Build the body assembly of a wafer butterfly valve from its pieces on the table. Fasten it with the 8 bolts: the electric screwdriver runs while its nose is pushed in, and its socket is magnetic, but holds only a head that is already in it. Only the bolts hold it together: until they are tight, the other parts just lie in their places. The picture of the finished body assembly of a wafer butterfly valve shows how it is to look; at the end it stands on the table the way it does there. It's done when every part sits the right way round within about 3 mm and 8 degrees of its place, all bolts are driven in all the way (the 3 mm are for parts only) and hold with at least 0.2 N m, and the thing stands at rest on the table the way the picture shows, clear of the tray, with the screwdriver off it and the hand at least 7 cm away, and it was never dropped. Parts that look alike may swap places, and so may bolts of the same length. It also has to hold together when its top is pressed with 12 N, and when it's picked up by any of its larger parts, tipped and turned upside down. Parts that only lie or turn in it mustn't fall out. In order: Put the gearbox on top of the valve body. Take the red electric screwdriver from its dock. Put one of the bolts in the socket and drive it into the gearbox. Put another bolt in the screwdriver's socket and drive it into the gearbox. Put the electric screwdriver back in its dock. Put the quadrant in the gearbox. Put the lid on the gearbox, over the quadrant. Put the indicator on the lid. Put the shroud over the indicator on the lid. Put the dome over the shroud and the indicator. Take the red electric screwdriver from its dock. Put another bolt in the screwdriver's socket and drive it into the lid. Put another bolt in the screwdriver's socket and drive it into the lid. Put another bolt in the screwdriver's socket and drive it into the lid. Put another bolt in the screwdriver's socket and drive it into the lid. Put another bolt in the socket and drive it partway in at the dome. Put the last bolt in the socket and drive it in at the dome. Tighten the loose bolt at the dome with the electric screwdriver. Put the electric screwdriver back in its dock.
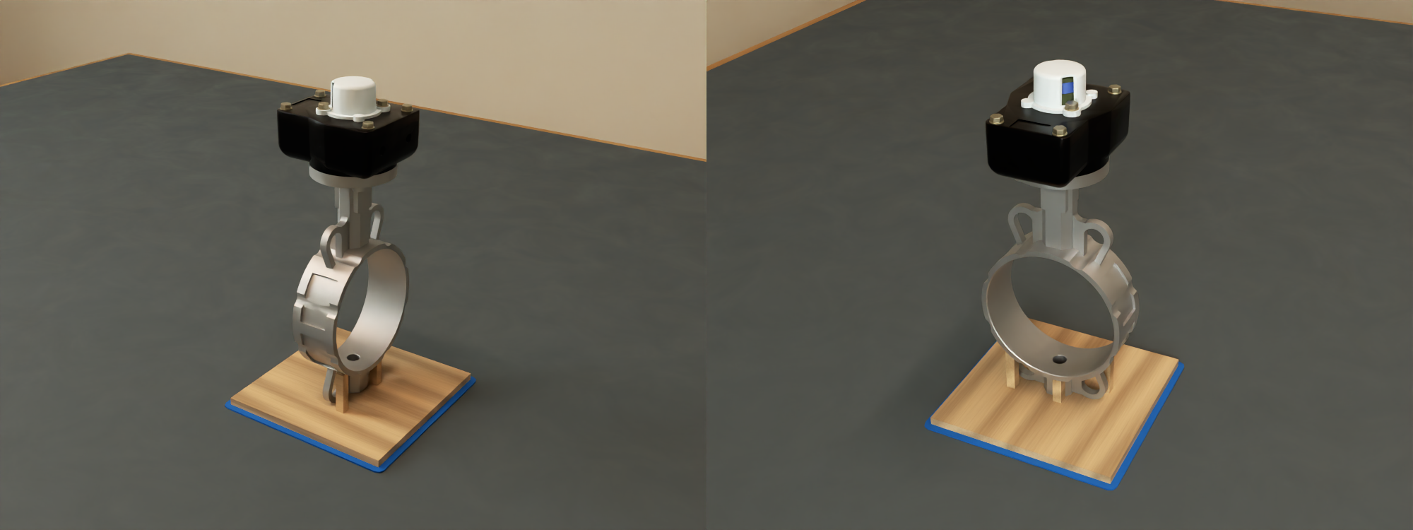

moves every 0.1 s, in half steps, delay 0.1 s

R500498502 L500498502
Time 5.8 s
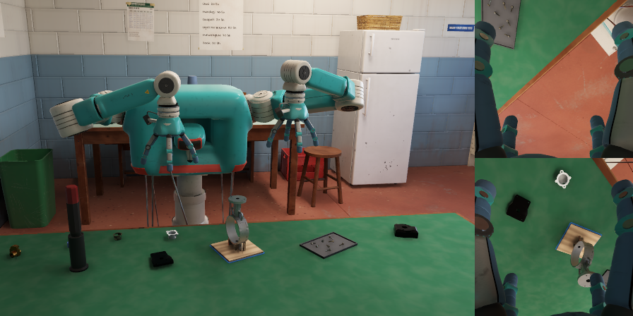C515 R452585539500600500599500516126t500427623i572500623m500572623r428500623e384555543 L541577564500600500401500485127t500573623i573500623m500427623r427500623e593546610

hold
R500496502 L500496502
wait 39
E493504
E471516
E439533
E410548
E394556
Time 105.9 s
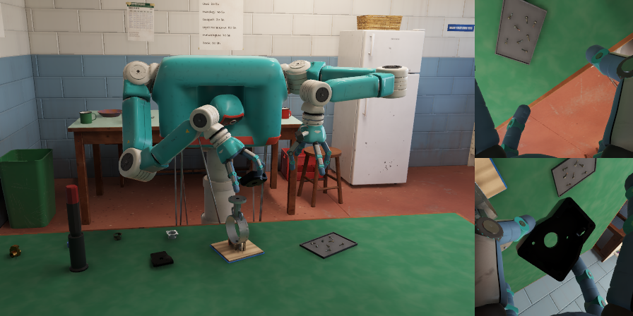C515 R509596538562577484564439453051t500468623i581500619m500532623r414500617e422597570 L551589548499600500403499477082t500547623i596500609m500452623r405500610e617531581

R484494484532514513500
R484496484532514513500
R483496486532516513500e506474470
R483498486531516515500e491466460
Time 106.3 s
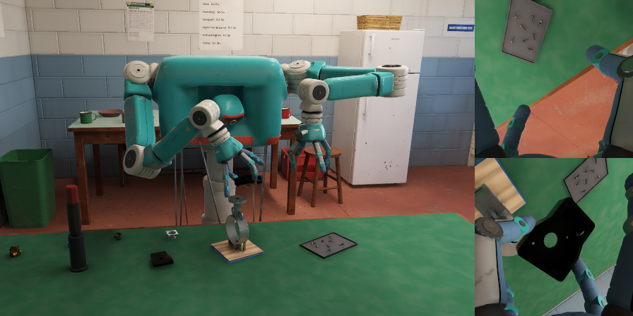C515 R505596535553585497562459433051t500468623i581500619m500532623r414500617e426594566 L552589548501600499403500477082t500547623i596500609m500453623r405500610e616530580

R483498483531514515500e483458454
R483496483532514513500e481456455
R483496483531516512500e480458459
R481498485531516512500e482458463
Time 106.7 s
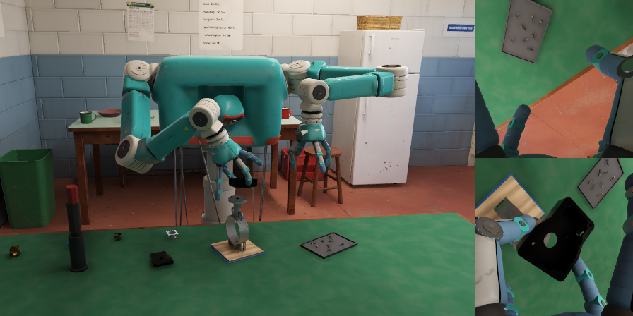C515 R502596531544589513557483419051t500468623i581500619m500532623r414500617e423585557 L552589548501600499403500477082t500547623i596500609m500453623r405500610e616530580

R485508487528512510500e481466472
R490522493515508506500
R496524499508504503500e491500499
R498512503
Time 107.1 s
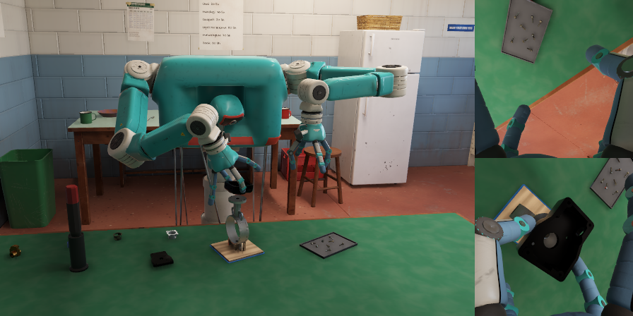C515 R499601529540588524550501414051t500468623i581500619m500532623r414500617e420579552 L552589548501600499403500477082t500547623i596500609m500453623r405500610e616530580

hold
hold
hold
hold
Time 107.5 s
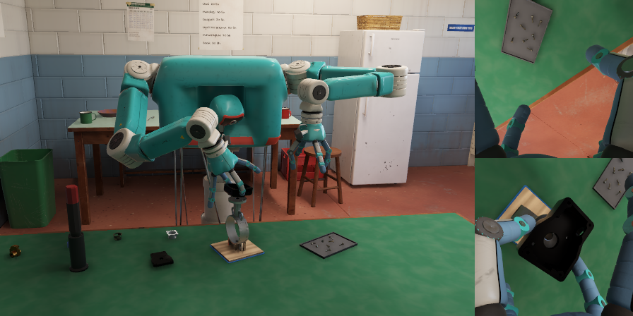C515 R499601529540588524550501414051t500468623i581500619m500532623r414500617e419579552 L552589548501600499403500477082t500547623i596500609m500453623r405500610e616530580

hold
hold
hold
hold
hold
Rm500492498
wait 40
R500498500501500496500
R500504500505500489500
R500508500508500486500
R500506500508500486500
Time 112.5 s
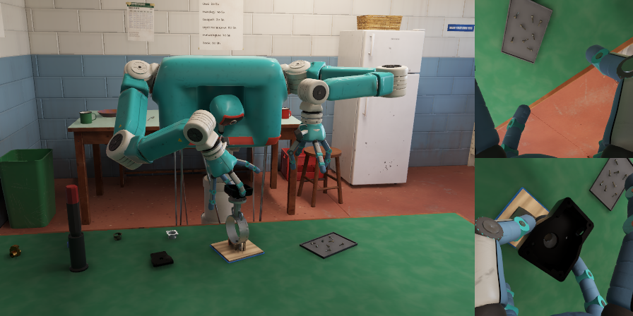C515 R499602529545585527551500414051t500468623i581500619m500532623r414500617e419580553 L552589548501600499403500477082t500547623i596500609m500453623r405500610e616530580

R500504500505500489500
hold
hold
hold
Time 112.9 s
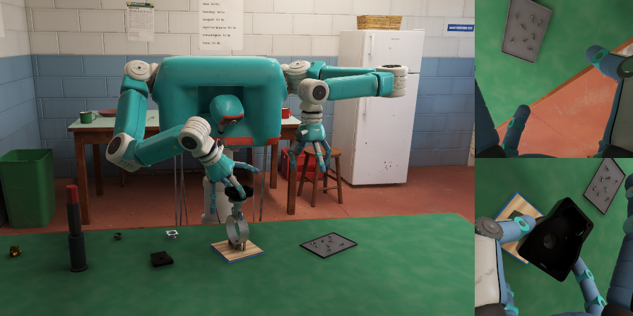C515 R499603529550582529551500414051t500468623i581500619m500532623r414500617e417583555 L552589548501600499403500477082t500547623i596500609m500453623r405500610e616530580

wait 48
R500498503
R500500503501500498500
R500502503
R499502502
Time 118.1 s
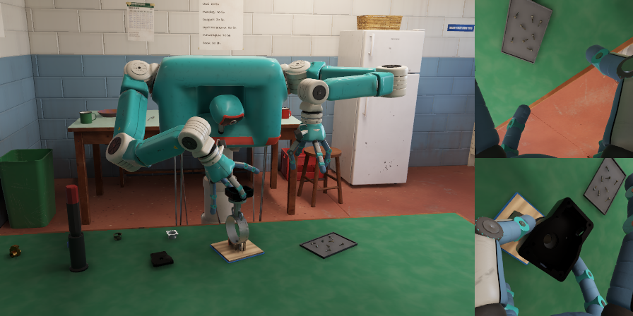C515 R499604529550581529551500414051t500468623i581500619m500532623r414500617e417583555 L552589548501600499403500477082t500547623i596500609m500452623r405500610e616530580

R499502502
hold
R499500502502500501500
hold
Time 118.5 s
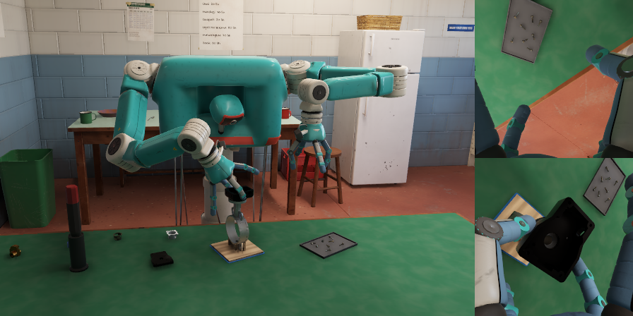C515 R499604529551581530551500414051t500468623i581500619m500532623r414500617e417584555 L552589548501600499403500477082t500547623i596500609m500452623r405500610e616530580

hold
hold
hold
hold
hold
hold
hold
hold
Rm500493498
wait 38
Rt500504499m500495499
Rt500501500m500498500r499500500
Rt500499500m500501500
Rt500498500m500502500
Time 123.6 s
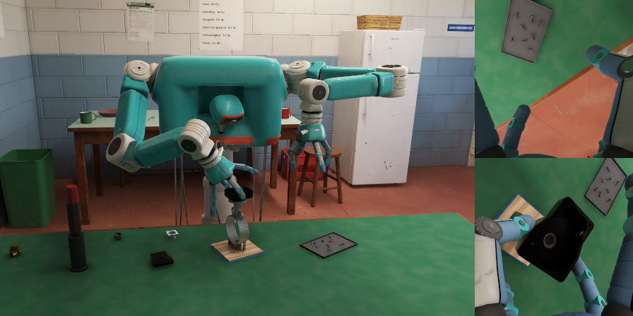C515 R499605529550581530551501414052t500467623i581500619m500532623r414500617e417584555 L552589548501600499403500477082t500547623i596500609m500453623r405500610e616530580

Rt500497500m500504500
Rt500496500m500505500r501500501
Rt500495500i507500496m500506500r495500497
Ri511500493r493500495
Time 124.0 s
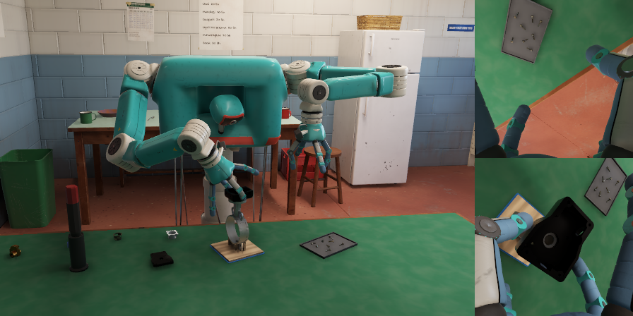C515 R499605529550581530551501414058t500464623i581500619m500535623r414500616e417584555 L552589548501600499403500477082t500547623i596500609m500452623r405500610e616530580

Rt500498500i512500492r492500494
Ri509500493
hold
Ri503500497r497500497
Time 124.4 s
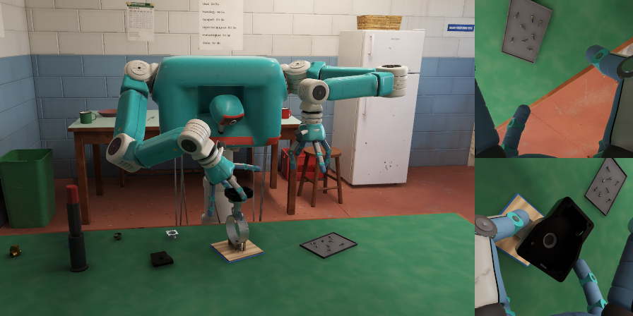C515 R499605529550581530551501414066t500460623i593500612m500539623r407500611e417584555 L552589548501600499403500477082t500547623i596500609m500452623r405500610e616530580

hold
hold
Ri501500499
hold
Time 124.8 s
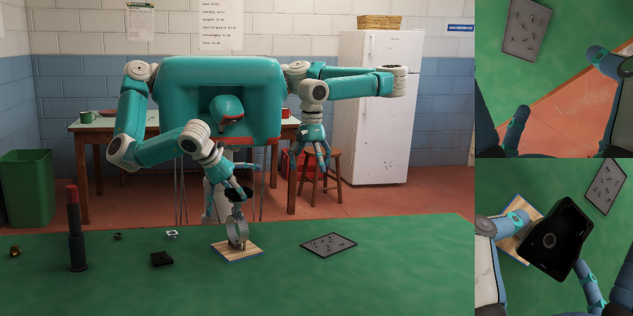C515 R499605529550581530551501414066t500460623i596500608m500539623r404500609e417584555 L552589548501600499403500477082t500547623i596500609m500452623r405500610e616530580

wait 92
Rt500499500m500501500
Rt500493502i496500504m500507502r504500504
Rt500483503i488500509m500518503r512500509
Rt500474501i480500513m500528501r520500513
Rt500476499i480500512m500527499r520500512
Rt500484497
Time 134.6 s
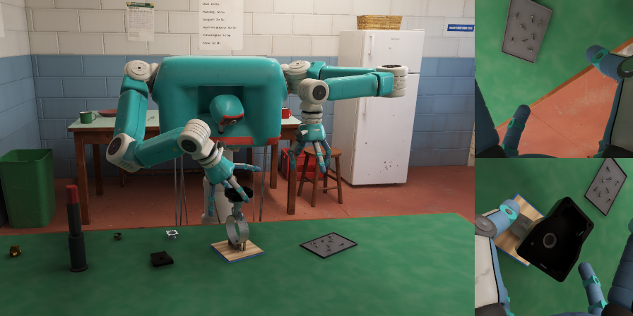C515 R499605529550581530551501414096t500445626i587500615m500554626r413500616e417584555 L552589548501600499403500477082t500547623i596500609m500453623r405500610e616530580

Rt500490498m500509498
hold
Rt500498499
Rr501500500
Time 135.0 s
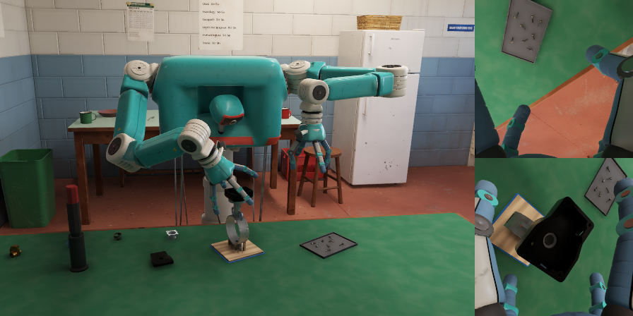C515 R499605529550581530551501414126t500427624i574500623m500572624r426500623e417584555 L552589548501600499403500477082t500547623i596500609m500452623r405500610e616530580

hold
Lt500505501m500495501
Lt500514502m500486502
Lt500520501m500479501
Lt500518500m500479499
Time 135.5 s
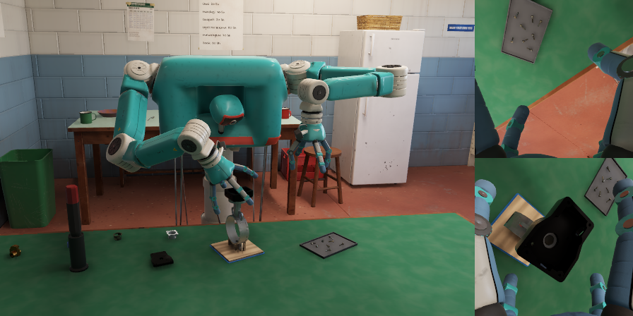C515 R499605529550581530551501414126t500428623i574500623m500573623r427500623e417584555 L552589548501600499403500477091t500552624i596500609m500448624r405500610e616530580

Lt500511499
Lt500507498
hold
Lt500502499
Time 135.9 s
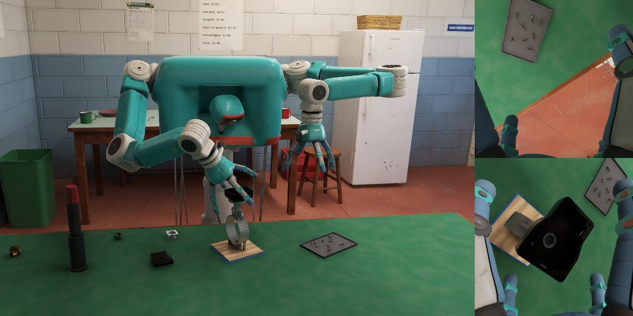C515 R499605529550581530551501414126t500428623i574500623m500573623r427500623e417584555 L552589548501600499403500477127t500571624i596500609m500427623r405500610e616530580

hold
hold
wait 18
E498500
E481500
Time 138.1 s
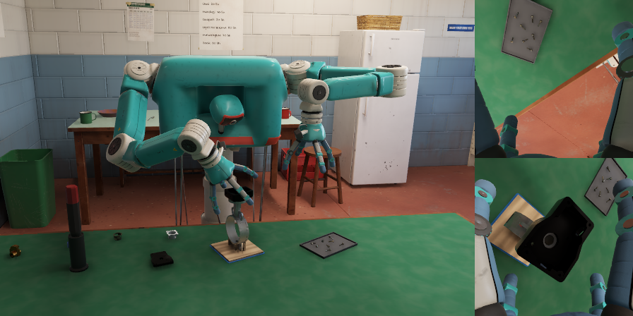C515 R499605529550581530551501414126t500428623i574500623m500573623r427500623e417584555 L552589548501600499403500477127t500573623i596500609m500427623r405500610e616530580

E452500
E421500
E402500
E404500
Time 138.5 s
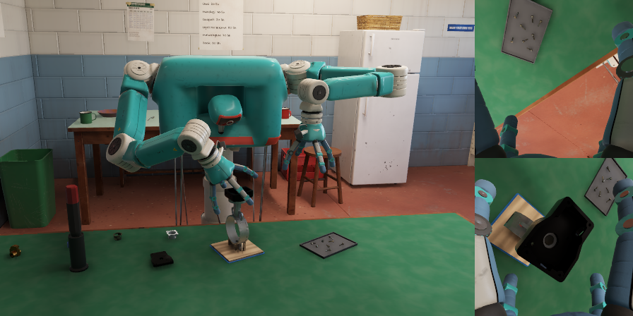C515 R499605529550581530551501414126t500428623i574500623m500573623r427500623e417584555 L552589548501600499403500477127t500573623i596500609m500427623r405500610e616530580

E427500
hold
hold
hold
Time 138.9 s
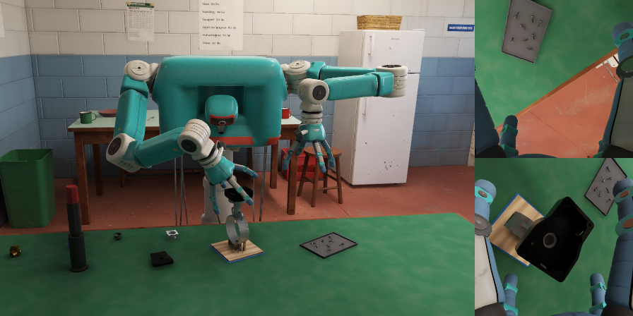C515 R499605529550581530551501414126t500428623i574500623m500573623r427500623e417584555 L552589548501600499403500477127t500573623i596500609m500427623r405500610e616530580

hold
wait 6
R498494500 L500500502t500496500m500503500
R490480497 L506518497500498500500t500487500m500512500
R481464490 L517542487500494500500
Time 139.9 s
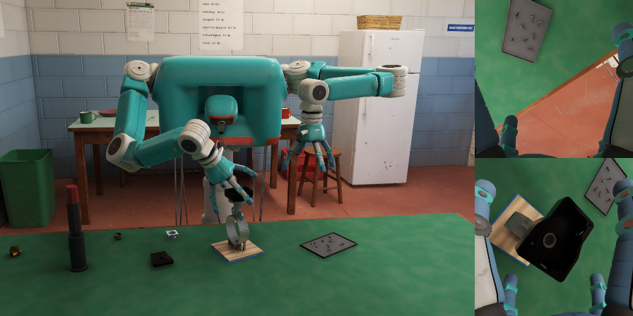C515 R499605529550581530551501414126t500428623i574500623m500573623r427500623e417583555 L552589548501600499403500477127t500572623i596500609m500428623r405500610e616531580

R467450485 L528566478500490500500t500489500m500510499
R455442482t500504500i496500500m500497500r504500500 L536582473500488500500t500499501m500501500r499500499
R437450481497504506500t500512500i487500500m500488500r512500500e448464477 L543594472500488500500t500498501i498500502m500506501r500500499
R418462479495508514500t500512500r512500500e424454475 L545598472500486500500t500494501i495500504m500513501r503500502
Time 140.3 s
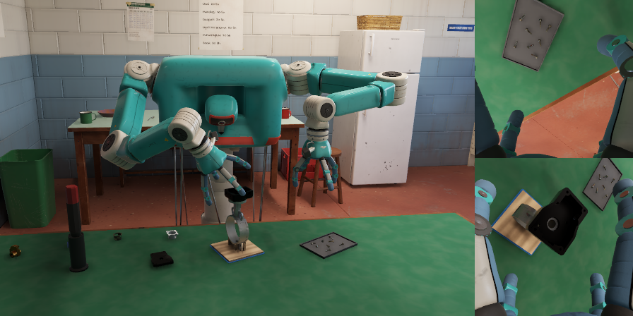C515 R492596526550581530551501414126t500428623i573500623m500572624r428500623e414580552 L557603543501600500404501471106t500559623i596500609m500440623r405500610e617537582

R406476476494508518500t500510500i489500500m500490499r511500500e415454483 L540596475498486500500t500492500m500515501r505500504
R402482475494508518500t500507500i489500500m500490499r511500500e418456491 L534592479498488500500t500491500i495500504m500513500r505500504
R402482475494510518500t500505500i488500500m500489500r511500500e420454497 L525580484498492500500t500502499i504500497m500494499r494500495
R404478478492510517500t500505500i488500500m500488500r511500500 L515568489
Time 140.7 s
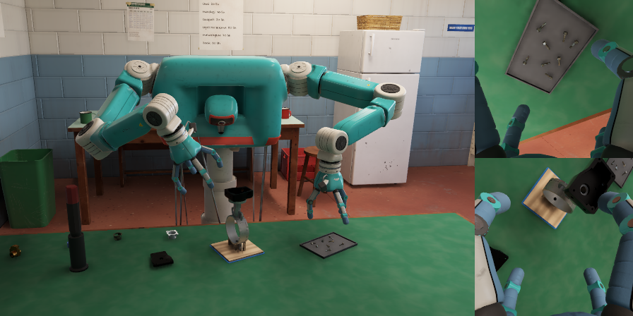C515 R473590520542588524545502411104t500442623i558500623m500558623r442500623e397570548 L566624537501600500408501461087t500552624i591500612m500453624r412500615e617547583

R403478480492510517500t500505500i489500500m500488500r511500500e427450506 L508556497500498500500r493500494
R403480482494510518500t500506500i488500500m500488500r512500500 L504546502
R401480479494510518500t500508500i490500500m500490500r511500500e437456515 L500524504r498500498
R401482481494510518500t500509500i495500500m500495500r505500500e436448517 L500506504r497500497
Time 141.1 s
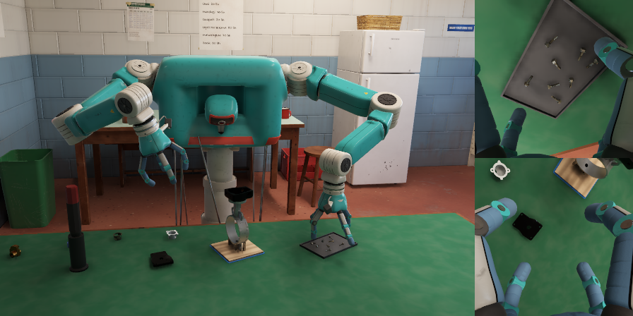C515 R449586515531594515537503407081t500449623i543500623m500543623r457500623e378558551 L568639536500600500409500459099t500556623i596500609m500444623r407500611e614555583

R401480479492510517500t500509500i496500500m500496500r504500500
R400478477492510517500t500509500i498500500
R400478477494510518500t500501500i493500499m500492499r507500499 Lr498500498
R402478477494510518500t500504499i488500498m500488498r512500498e458454522
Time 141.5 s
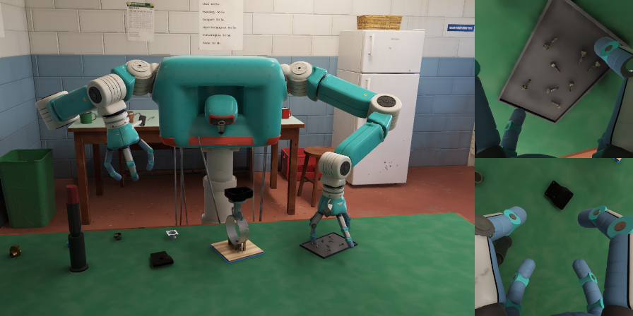C515 R430583510521597509530503405067t500458623i539500623m500539623r461500623e369551554 L568639536500600500409500459100t500556623i596500609m500444623r407500611e614555583

R406478478492510517500t500507499i486500497m500486497r514500497e460444523
R408478478492512517500t500503500i504500500m500504500r496500500 Lr498500498
R406484478494512518500i508500501m500508501r492500501 L500498502r498500498
R406494478494510518500
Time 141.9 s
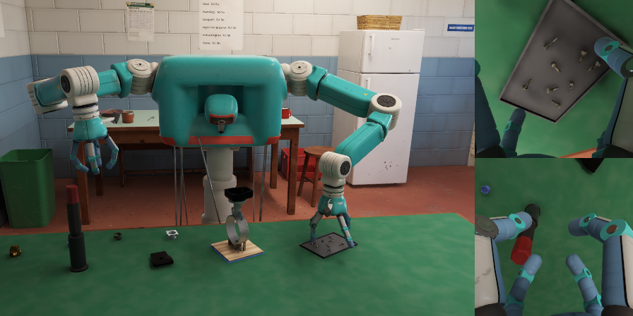C515 R407579504507600503521501402053t500464623i530500622m500530622r470500622e359540560 L568639536500600500409500459100t500556623i596500609m500444623r408500612e614555583

R435512484495506512500i505500501m500505501 Lr495500496
R474530494497502506500
R496526500
hold
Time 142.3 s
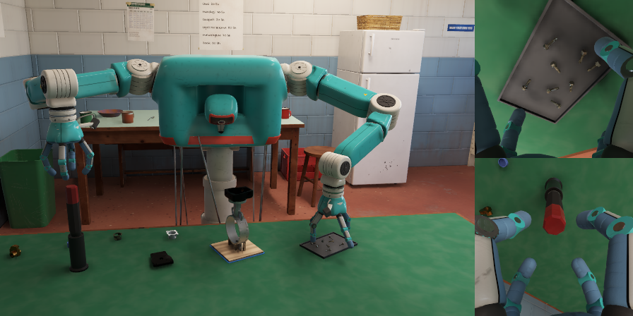C515 R395582501501600500517500401062t500462623i537500623m500537623r463500623e357541562 L568639536500600500409500459100t500556623i596500609m500444623r407500611e614555583

hold
hold
hold
hold
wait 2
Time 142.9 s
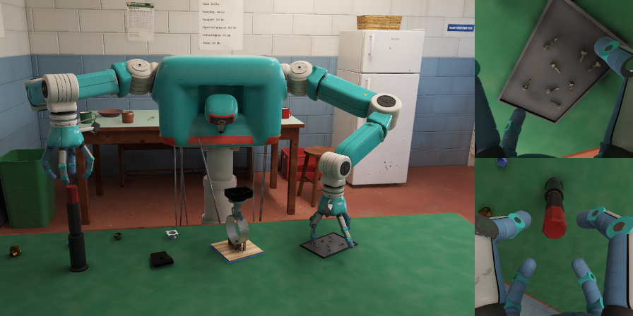C515 R395584501500600500517500401062t500462623i537500623m500537623r463500623e357541562 L568639536500600500409500459100t500556623i596500609m500444623r404500609e614555583

hold
hold
hold
hold
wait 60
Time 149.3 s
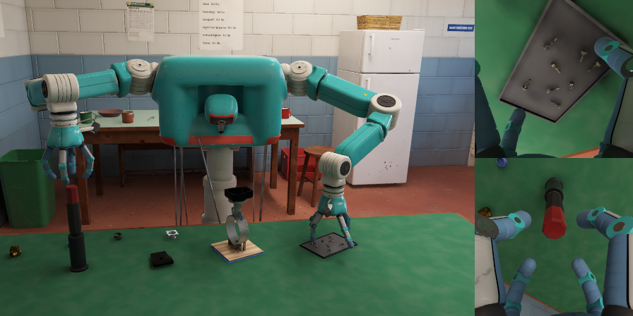C515 R395584501500600500517500401062t500462623i537500623m500537623r463500623e357541562 L568639536500600500409500459100t500556623i596500609m500444623r404500609e614555583

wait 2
R500500502500504500500 L500498502500504500500t500494500m500505500
R502512502500516500500 L498500502498514500500t500488500m500511500
R504524502500524500500 L494502501498522500500m500511500
R504534504500526500500 L492506501500528500500t500492500m500511499
R500542504500520500500 L494512501500526500500t500496500m500512494
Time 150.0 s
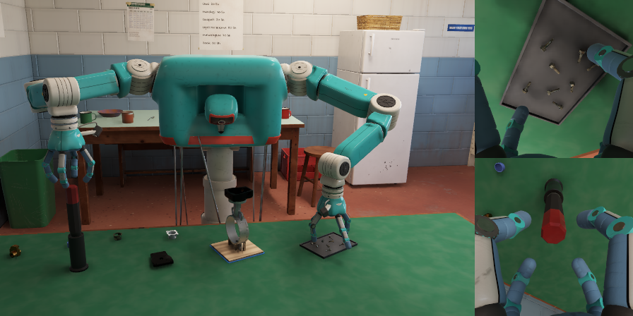C515 R396587501500600500507500400062t500462623i537500623m500537623r463500623e357543562 L568640536500600499405500468083t500547623i596500609m500451623r404500609e614555583

R500554504498510500500 L496520500500518500500t500497499m500512491
R500562504 L500524500500508500500t500496497m500513489
R500564502 L500514500t500492493m500511492
R500558500500500500500 Lt500489491m500511496
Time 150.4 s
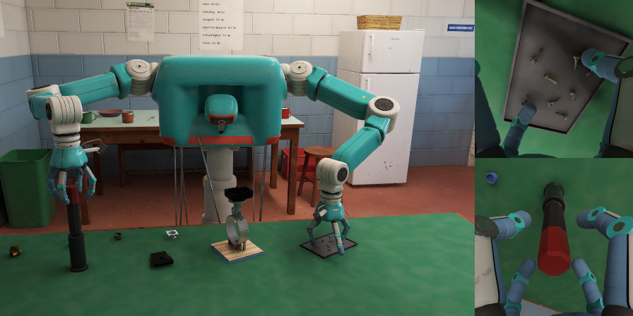C515 R396601502500600500498500400062t500462623i537500623m500537623r463500623e358550564 L567645536500600500402500481060t500541622i596500609m500468614r404500609e612558582

R500542500 Lt500488491m500510499
R498524502 Lt500490494m500513500
R498508502 Lm500513500
Lt500496499m500509500
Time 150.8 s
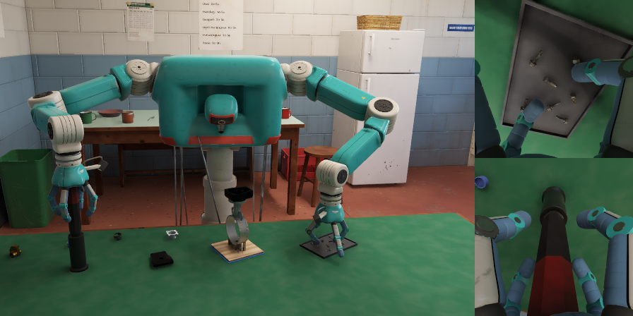C515 R396609501500600500498500400062t500462623i537500623m500537623r463500623e358553564 L567645536500600499402500481038t500529612i596500609m500478612r404500609e612558582

Lt500496499m500506499
Lt500495500m500504499
Lt500494500
R500496502t500506500i494500500m500494500r505500500 Lt500488500
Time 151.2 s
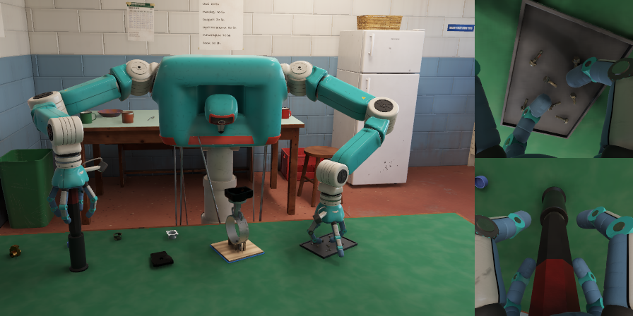C515 R396610501500600500498500400062t500462623i537500623m500537623r463500623e358553564 L567645536500600499402500481023t500523611i596500609m500487611r404500609e612558582

Rt500512500i488500500m500488500r512500500 Lt500498499m500504498r500500499
Rt500512500i488500500m500488500 Lt500497497i497500502m500507496r502500502
Rt500512500i488500500m500488500r512500500 Lt500497497i494500505m500508495r505500504
Rt500512500i487500500m500487500r512500500 Lr506500505
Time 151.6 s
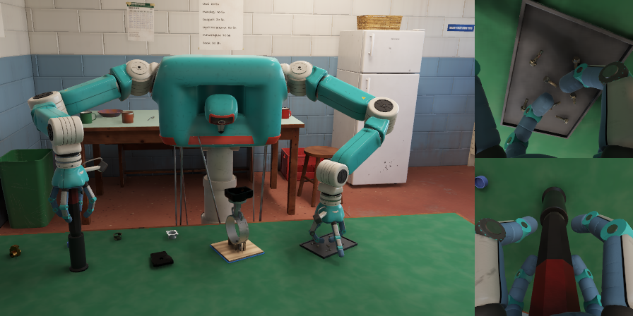C515 R396610502500600500498500400044t500472623i529500623m500529623r471500623e358553564 L567645536500600499402500481013t500517610i596500609m500491610r406500610e612558582

Rt500512500i488500500m500488500r512500500 Lt500497499i495500504r506500505
Rt500505500i492500500m500494500r511500500 Lt500498499i495500504r505500504
Rt500500499i499500499m500499499r505500499 Lt500499500i495500504r504500503
Rt500508496i489500494m500488494r509500495 Li494500504r503500502
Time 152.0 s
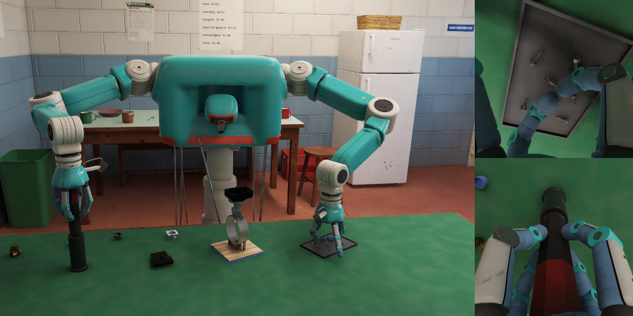C515 R396609502500600500498500400025t500482624i519500624m500520625r481500624e358553564 L567645536500600499402500481003t500513608i589500614m500497606r412500615e612558582

Rt500517491i477500487m500476487r520500488 Lt500503503i499500500m500492505r499500499
Rt500523487i468500479m500467479r529500480 Lt500499503i507500494r493500494
Rt500523487i468500479m500468479r530500480
Rt500522486i469500479 Li510500492r492500494
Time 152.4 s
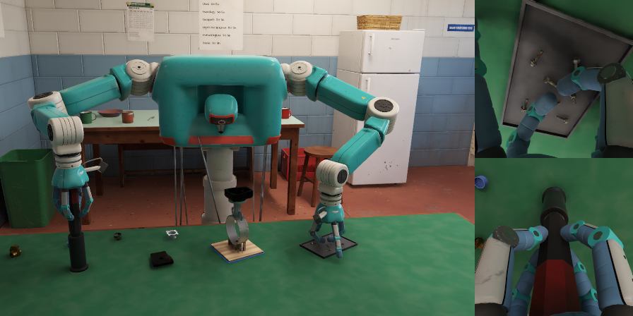C515 R396610502500600500498500400022t500483623i518500623m500518623r482500623e358553564 L567645536500600499402500481008t500514610i586500616m500493609r413500616e612558582

Lr494500495
hold
hold
Lr498500498
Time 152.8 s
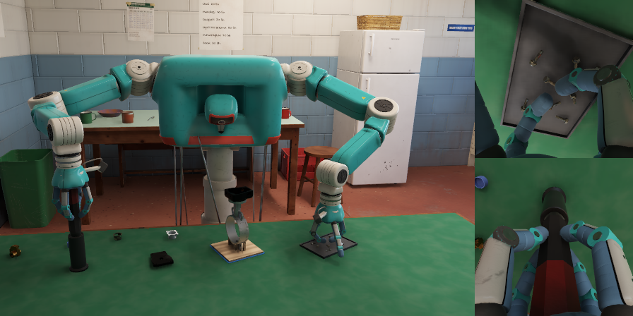C515 R396610502500600500498500400021t500484623i517500623m500518623r483500623e358553564 L567645536500600499402500481009t500511611i596500609m500489611r406500610e612558582

Lr498500498
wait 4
Lr498500498
hold
Rt500521487
Lr498500498
hold
hold
Lr496500496
hold
hold
hold
Ri470500480
hold
hold
hold
Rm501468479
Rm501468479
Rm501468479
Rm501468479
Rm501468479
Rm501468479
Rm501468479
Rm501468479
Rm501468479
Rm501468479
Rm501468479r529500480
Rm501468479
Rm501468479
Rm501468479
Rm501468479
Rm501468479
Rm501468479
Rm501468479
Rm501468479
Rm501468479
Rm501468479
Rm501468479
Rm501468479
Rm501468479
Rm501468479
Rm501468479
Rm501468479
Rm501468479
Rm501468479
Rm501468479
Rm501468479
Rm501468479
Rm501468479
Rm501468479
Rm501468479
Rm501468479
Rm501468479 L500500502
Rm501468479 L502508502
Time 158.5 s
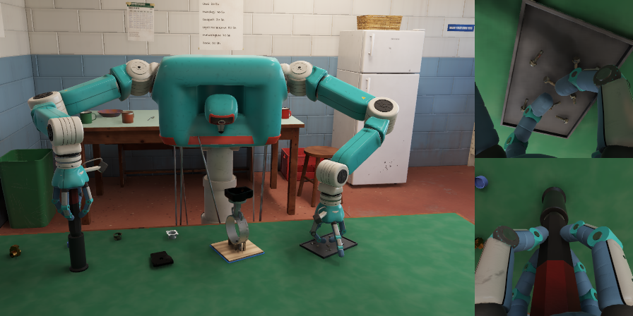C515 R396610502500600500498500400021t500484623i517500623m500518623r483500623e358553564 L567645536500600499402500481009t500511611i596500608m500489611r408500612e612558582

Rm501468479 L502514502
Rm501468479 L500514502
Rm501468479 L500510502
Rm502468479
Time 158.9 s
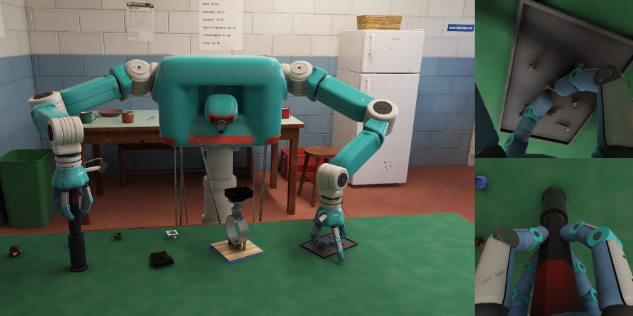C515 R396610502500600500498500400021t500484623i517500623m500518623r483500623e358553564 L567648536500600499402500481009t500511611i596500608m500489611r408500612e611560582

Rm502468479
Rm502468479
Rm502468479 Lm500499501
Rm502468479 Lt500501501
Rm502468479
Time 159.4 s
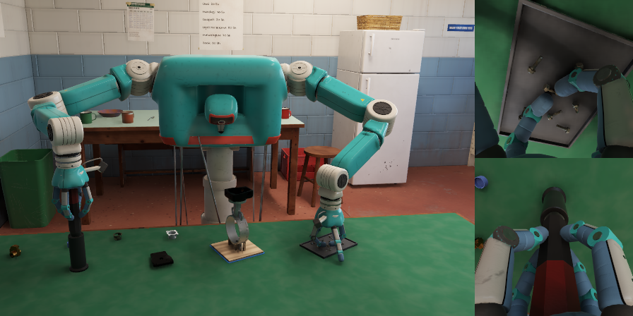C515 R396610502500600500498500400021t500484623i517500623m500518623r483500623e358553564 L567648536500600499402500481008t500511610i596500608m500489611r408500612e611560582

Ri470501480m502468479
Ri470501480m502468479
Ri470501480m502468479 Lt500501502
Ri470501480m502468479 Lm500498502
Ri470501480m502468479
Ri470501480m502468479
Ri470501480m502468479 Lt500502502
Ri470501480m502468479
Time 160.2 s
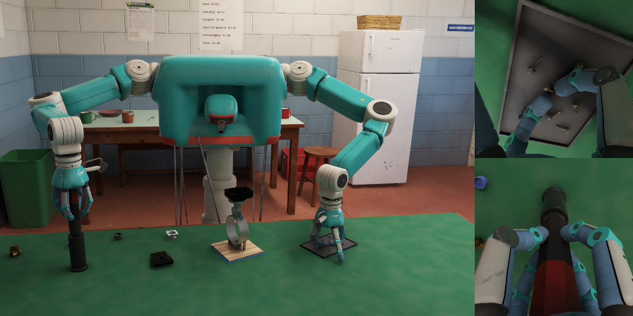C515 R396610502500600500498500400021t500484623i517500623m500518623r483500623e358553564 L567648536500600499402500481008t500511611i596500608m500489611r408500612e611560582

Ri470501480m502468479r530501480
Ri470501480m502468479r530501480
Ri470501480m502468479r530501480 Lm500498502
Ri470501480m502468479r530501480
Ri470501480m502468479r530501480 Lt500503502
Ri470501480m502468479r530501480
Ri470501480m502468479r530501479
Ri470501480m502468479r530501479 Lm500497502
Ri470501480m502468479r530501479 Lt500497501m500503501
